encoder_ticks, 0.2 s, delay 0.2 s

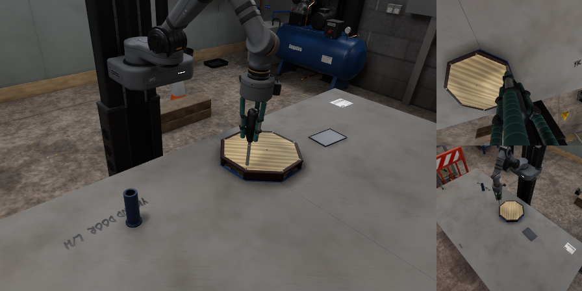R joints -3 -11 34 109 -10 46 -24, 554 98 188, -4 1 -100, 43 -90 -2, 35. Torso joints 809. Base. Camera 1184 -618 715, -63 58 -52, 66 75 4
2010,1926,2430,3285,1929,2573,1773,35,809,0,0,2048

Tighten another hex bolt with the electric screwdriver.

2015,1924,2442,3302,1952,2537,1768,26,809,0,0,2048
